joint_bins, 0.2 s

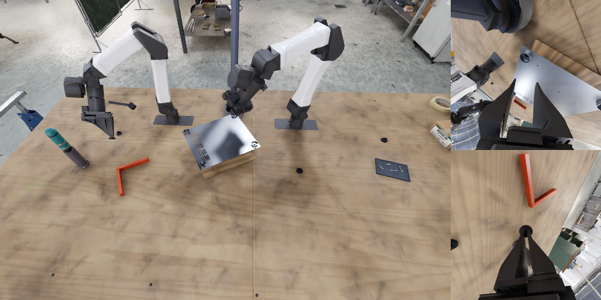R joints -64 -9 123 46 54 9, 268 -482 111, 65 2 -76, 69 39 60, 7. L joints 61 -12 114 51 71 16, 141 18 145, -8 -54 -84, 75 53 -41, 38. Camera 806 51 719, -62 -8 -78, -8 100 -4

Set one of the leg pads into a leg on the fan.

145 116 144 111 108 145 9 112 119 140 114 112 141 128
